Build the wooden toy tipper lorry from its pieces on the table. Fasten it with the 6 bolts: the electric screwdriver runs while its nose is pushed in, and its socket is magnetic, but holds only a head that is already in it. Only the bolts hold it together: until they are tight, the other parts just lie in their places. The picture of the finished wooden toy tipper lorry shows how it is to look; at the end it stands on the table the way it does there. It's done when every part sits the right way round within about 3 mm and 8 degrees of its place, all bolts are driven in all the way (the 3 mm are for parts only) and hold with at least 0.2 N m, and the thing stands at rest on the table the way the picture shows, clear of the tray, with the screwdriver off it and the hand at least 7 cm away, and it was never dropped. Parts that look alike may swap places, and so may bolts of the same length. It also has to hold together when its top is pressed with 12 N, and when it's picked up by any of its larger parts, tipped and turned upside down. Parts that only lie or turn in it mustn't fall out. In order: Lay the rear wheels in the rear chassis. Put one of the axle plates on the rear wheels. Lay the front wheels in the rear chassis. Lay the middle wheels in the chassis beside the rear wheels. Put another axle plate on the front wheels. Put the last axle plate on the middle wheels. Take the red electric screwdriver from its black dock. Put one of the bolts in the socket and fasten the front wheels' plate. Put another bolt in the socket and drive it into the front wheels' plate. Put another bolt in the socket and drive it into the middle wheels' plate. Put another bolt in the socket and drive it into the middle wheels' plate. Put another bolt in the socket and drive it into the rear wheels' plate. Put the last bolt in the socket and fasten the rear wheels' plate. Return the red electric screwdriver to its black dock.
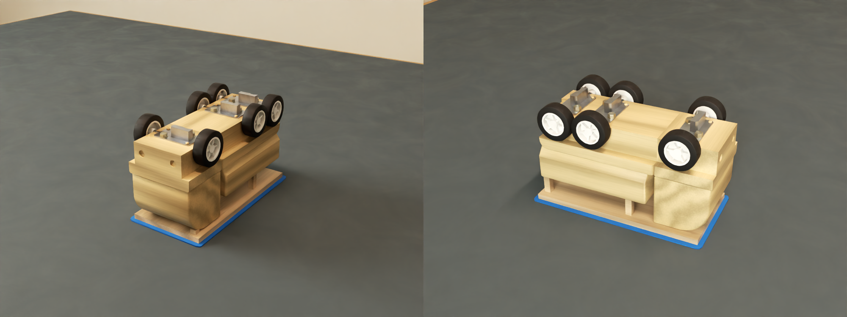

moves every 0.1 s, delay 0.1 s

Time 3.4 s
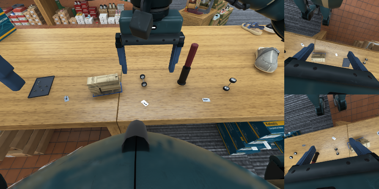C551 R502551313499600496400498499110e575519312 L435536284497600499400497498110e376495237 E498551

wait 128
B500501499
B500505497
B501510495
B502516492
B503522488
B503526486
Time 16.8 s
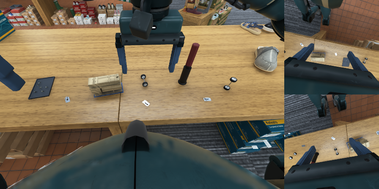C551 R502551313498600497400498499110e575519312 L435536284496600500400496498110e376495237 E498551

B503529484
B504532482
B504534481
B504535481
B504535481
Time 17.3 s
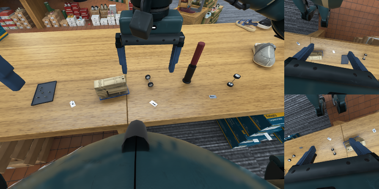C551 R502551313498600496400498499110e575519312 L435536284496600499400496498110e376495237 E498551

B504533482
B504531483
B503528484
B502525486
B502520489
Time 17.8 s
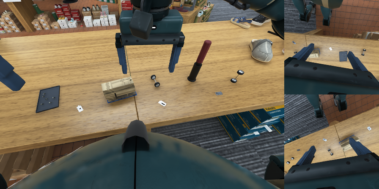C551 R502551313499600496400499499110e575519312 L435536284497600499400497498110e376495237 E498551

B502515492
B501510495
hold
hold
hold
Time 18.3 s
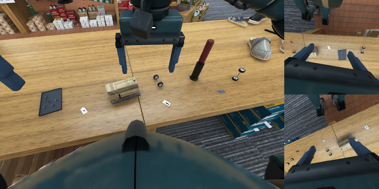C551 R502551313499600496400499499110e575519312 L435536284497600499400497499110e377495237 E498551

hold
hold
hold
hold
hold
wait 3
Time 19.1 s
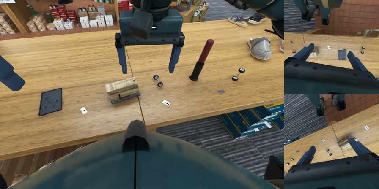C551 R502551313499600496400498499110e575519312 L435536284497600499400497498110e376495237 E498551

E510497
E536491
E569483
E597476
E611472
E605473
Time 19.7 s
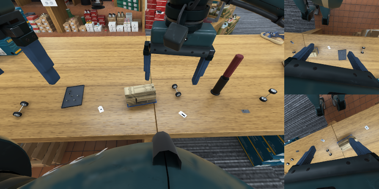C548 R521552309498600497403498523110e592520291 L450537297497600500403497522110e381496266 E512548

E580480
hold
hold
hold
hold
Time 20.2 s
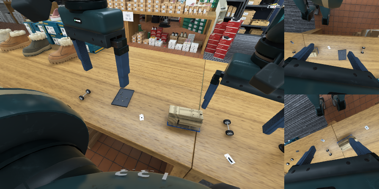C542 R550554294497600498419498559110e608522249 L479539310497600502419497559110e404498308 E535542

hold
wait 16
L500500502500499500500
L499500505500496499500
L498499510500493498500e496503498
L497498515501491497500
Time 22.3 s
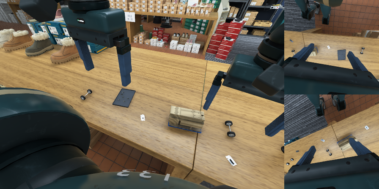C542 R550554293497600498420498559110e608522248 L479539312498600501417497556110e404498308 E535542

L496499518501488497500e493505496
L494500522500484496500e492506494
L491500526500482495500e490508494
L488502530501480495500e489510495
L486504533500478495500e490511496
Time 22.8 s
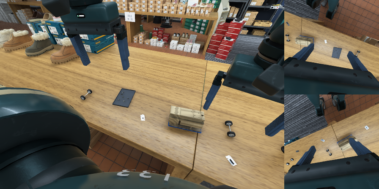C542 R550554293497600498420498559110e608522248 L476538325505600502405504530110e400502306 E535542

L483506535500477496500e490513496
L479508536500475496500e490515496
L475511537499474496500e489516496
L473515537498474496500e490516497
L471520535497474497500
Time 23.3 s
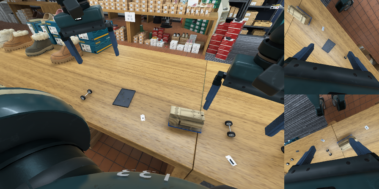C542 R550554293497600498420498559110e608522248 L464543345512599504402513483110e393510304 E535542

L470524533497474499500
L469527532497474500500e494517500
L469529529497475500500e495519501
L470531525496477501500e496518502
L471532522496479502500e497517503
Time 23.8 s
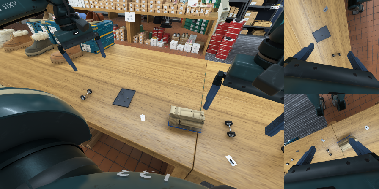C542 R550554293497600498420498559110e608522248 L447557363513599504422513439110e389520304 E535542

L473533519496480503500e498516504
L475532515497482504500e499514504
L477531512497484505500e500513504
L480528510497486504500e501512504
L483525509497488504500
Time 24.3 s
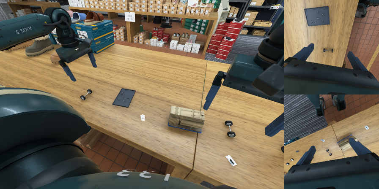C542 R550554293497600498420498559110e608522248 L433575373506600500448503415110e389528306 E535542

L485521507498490504500e501508504
L487518505499492504500
L491513503499494503500
L493510501499495503500e500505502
L496506501
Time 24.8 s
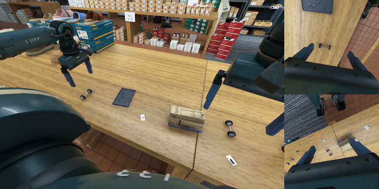C542 R550554293497600498420498559110e608522248 L426585376500600496462497407110e389532308 E535542

L499502501
hold
hold
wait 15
L500500500500500500482
R503500499500501500500 L499502503500498501500
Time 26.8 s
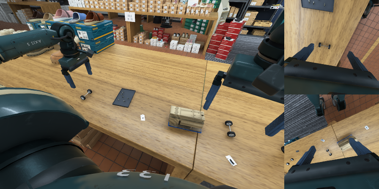C542 R550554293497600498420498559110e608522248 L425586376499600497463497407110e389533308 E535542

R507499497500503500500e505494492 L498505507499496502500
R515498493500505500500e509487482 L495511515499492506500
R523498489500508500500e513483472 L492517523499488509500
R531498486500512500500e516488466 L490522529499485513500
R538497485500514500500 L488525533499483517500
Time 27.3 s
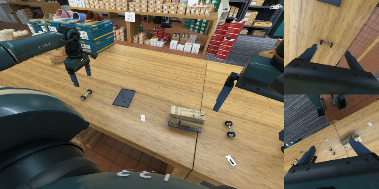C542 R556554290497600498425499566110e612518241 L423591382492600495475493403092e393539315 E535542

R540498484500515500500 L487526534500484519500
R540500484500515500500 L487525533501486521500
R538501483500514500500 L487522530502487521500
R537501483499514500500 L489519527503489521500
R537502483499514500500e508505468 L491514521503493517500
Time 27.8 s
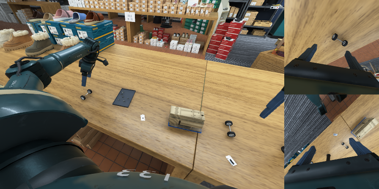C542 R578553281496600500446498584110e621520221 L416605400461591487508490401092e414554332 E535542

R537504483500514500500 L494509514503496512500
R537504482500515499500 L496504507502498507500
R538505482500515499500
R536505483500514500500 L500500501501500501500
R530504485500512500500
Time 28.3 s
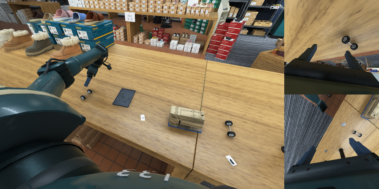C542 R599555272496600501471498596110e625524203 L413609407445582486518495402092e427557338 E535542

R522503490499508500500
R514501494499505499500
R507500496
R502500498500501500500
hold
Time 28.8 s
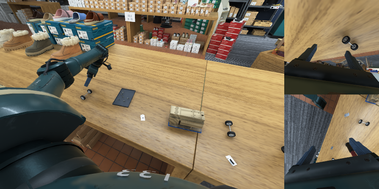C542 R610556266496600501485499599110e625527196 L414609407445582487518496402092e427557338 E535542

hold
hold
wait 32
L498500497500502500500
L495500493500506500500
R500500500 L489500486500513500500
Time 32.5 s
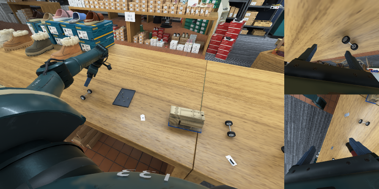C542 R610556266496600501485499599110e625527195 L413609406444582488516496401092e425557337 E535542

L485500479500519500500
L483500472500524500500
L482500466500529500500
L481500463499532499500
L481500463499531499500
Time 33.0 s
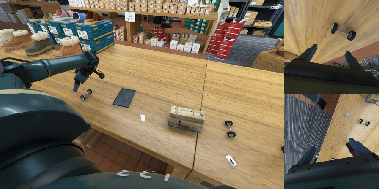C542 R610556266496600501485499599110e625527195 L406609393443582511477497403092e399547321 E535542

L483501465499530500500
L485501467499528500500e483457459
Re499497498 L488500471499524499500
L492500479499517499500
L495500488500509499500
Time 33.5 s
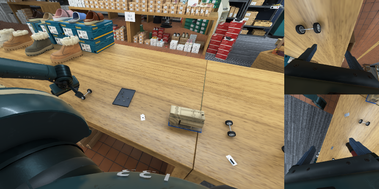C542 R610556266496600501485499599110e625526195 L398608374457582538430496429092e386522298 E535542

L498501495500504500500
hold
hold
hold
hold
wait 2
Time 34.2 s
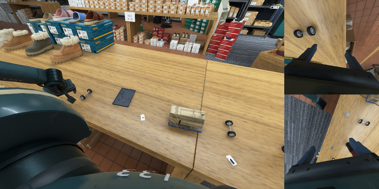C542 R610556266496600501485499599110e625526195 L397609371461582541424496436092e386518295 E535542

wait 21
L501500501500499499500
L504500505499496498500
L507499510498492497500
L513499516495486494500
L520499521492481489500
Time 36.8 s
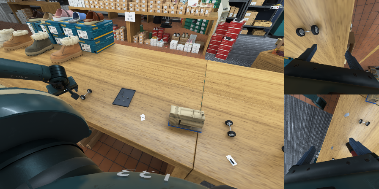C542 R610556266496600501485499599110e625526195 L399608374460585536430497429092e386520297 E535542

L525499523488478483500
L527498523486479478500
L526498520487483477500
L521498516489488479500
L515498510492493485500
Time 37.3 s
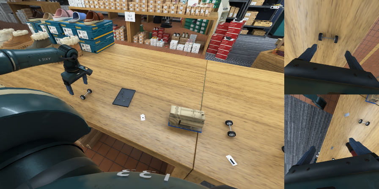C542 R610556266496600501485499599110e625526195 L411607386487599503459497409092e391536312 E535542

L509499506496496491500
L504499502498498496500
hold
hold
L499501500501500500500
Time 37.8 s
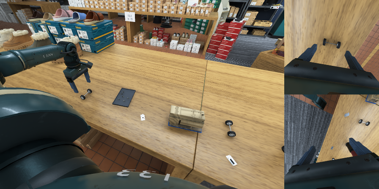C542 R610556266496600501485499599110e625526195 L415607389500600496464496407092e394541316 E535542

hold
L500500500
hold
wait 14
L500501500500500500494
L501504500
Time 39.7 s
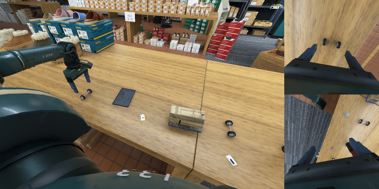C542 R610556266496600501485499599110e625526195 L415607389500600497464497407092e394540316 E535542

L501508500
L501513500
L502517499
L502520499
L501520499
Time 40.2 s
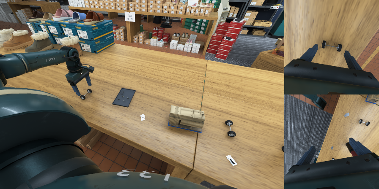C542 R610556266496600501485499599110e625526195 L415614388500600497464497407086e395542316 E535542

L501516500
L501511501
L501507500
L500503500
L500501500
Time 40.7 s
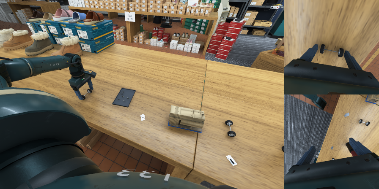C542 R610556266496600501485499599110e625526195 L416620388500600497464497407086e396544318 E535542

hold
L500500500500500500481
hold
hold
hold
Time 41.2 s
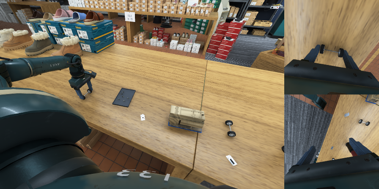C542 R610556266496600501485499599110e625526195 L416621389500600497464497407070e396544318 E535542

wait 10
L500499500
L500497500
L500493500
L501486500
L505480498
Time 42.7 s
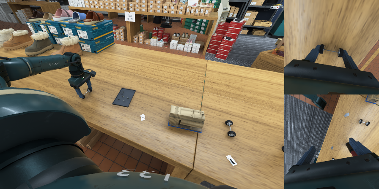C542 R610556266496600501485499599110e625526195 L416618388500600497464497407071e396544317 E535542

L513477495
L522477492
L532481488
L541486485499499500500
L545489485
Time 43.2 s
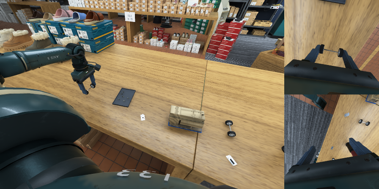C542 R610556266496600501485499599110e625526195 L428607384499600497464497407071e394540316 E535542

L546491484
L545491484e508505509
L545490485500499500500
L545491486
L546493485
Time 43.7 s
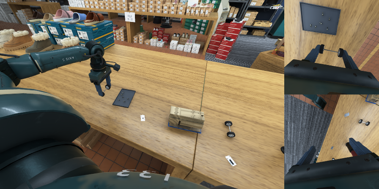C542 R610557266496600501485499599110e625526195 L453602375499600496466496406071e398545320 E535542

L546493484e519511517
L546493484500499499500
L545492484
L544493483
L543494484
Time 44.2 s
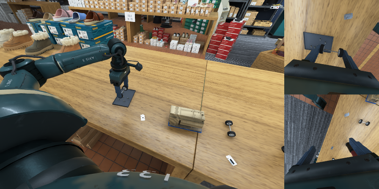C542 R610556266496600501485499599110e625526195 L478597366500600497467497406071e410551329 E535542

L543494485500499500500
L544494485
L546493484
L547494483
L547495483500499500500e541497512
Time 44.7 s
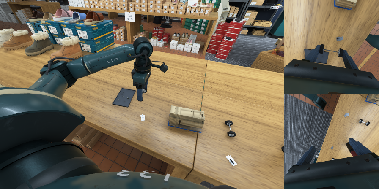C542 R610556266496600501485499599110e625526195 L503594357500600497468497405071e429557339 E535542

L546496483e540487511
L545496484
L544496485e541495505
L543496485e539490504
L543496485500499499500e540487502
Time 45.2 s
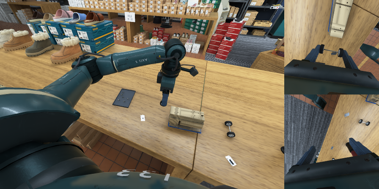C542 R610557266496600501485499599110e625526195 L528592348499600496468496405071e452555344 E535542

L544497484
L546498483
L547500483500499500500
L544502485
L538505486
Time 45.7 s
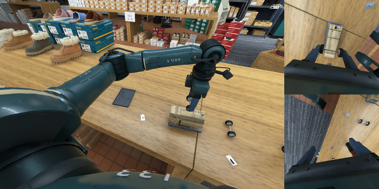C542 R610556266496600501485499599110e625526195 L553590339499600496470496405071e477550341 E535542

R500500500 L527509490
L517511495
L508511498
L503509500
L500505500
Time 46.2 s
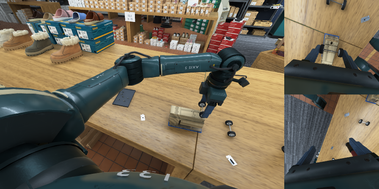C542 R610556266496600501485499599110e625526195 L564595335499600496470496405071e489551336 E535542

hold
hold
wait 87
L500501500
L501503500502499500500
L501505500503499499500
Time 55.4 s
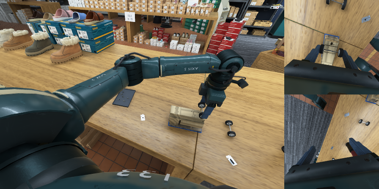C542 R610556266496600501485499599110e625526195 L564596335500600496471497405071e489551336 E535542

L501508499505500499500
L501511500506499498500
L502512499506499498500
L501511500505499499500
L501508500
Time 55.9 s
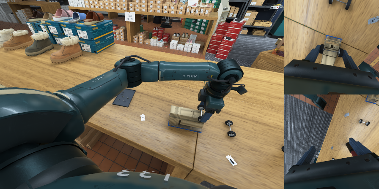C542 R610556266496600501485499599110e625526195 L565602335502600506472507404071e489553336 E535542

L500505501
L500503502
L500502502
L500501502498500500500
L500501502497500501500
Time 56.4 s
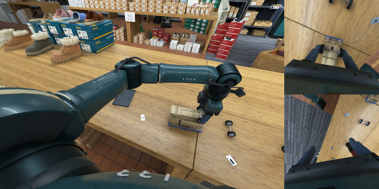C542 R610556266496600501485499599110e625526195 L565604336502600507472507404071e489554336 E535542

L500501502496500501500
L500502502495500501500
L500502501495500501500
L500502501497500501500
L500502500498500501500
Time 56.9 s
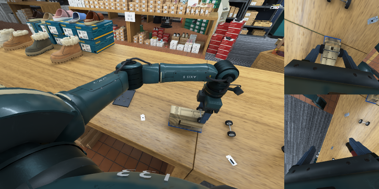C542 R610556266496600501485499599110e625526195 L565605336500600498472498404071e489555336 E535542

L500502500
hold
L499503499
hold
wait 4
L500503499500500500514
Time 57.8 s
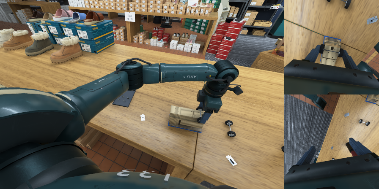C542 R610556266496600501485499599110e625526195 L565605336500600497472497404071e489555335 E535542

hold
hold
hold
hold
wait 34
L499498500
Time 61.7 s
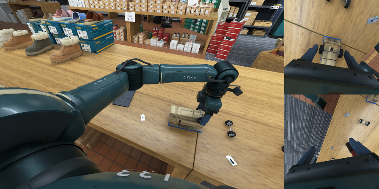C542 R610556266496600501485499599110e625526195 L565605335500600497472497404085e489556335 E535542

L499494501
L499487501
L497479501500501500460
L492474502500505500460
L485474503500509501460
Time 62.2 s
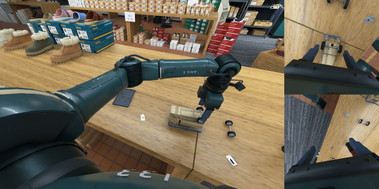C542 R610556266496600501485499599110e625526195 L563598336500600497471497404075e489553336 E535542

L475477506500514501460
L465483509499520500460
L458489510499525500465
L455494510500526500500
L455499510500526500500
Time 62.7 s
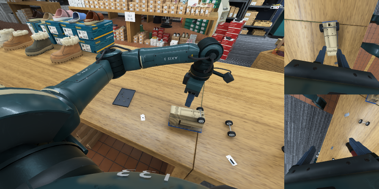C542 R610556266496600501485499599110e625526195 L546589340499600497439497421030e474548342 E535542

L455505511500527501500
L455510511500527501500
L456513511499526501500
L456515511499525501500
L456518510500525500500
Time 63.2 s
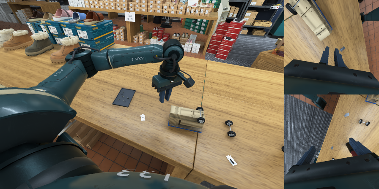C542 R610556266496600501485499599110e625526195 L522593346497600498408497461018e449549344 E535542

L460521509500523500500
L465523508500520501500
L473524506500516501500
L481526504500512500500
L488522503500507500500
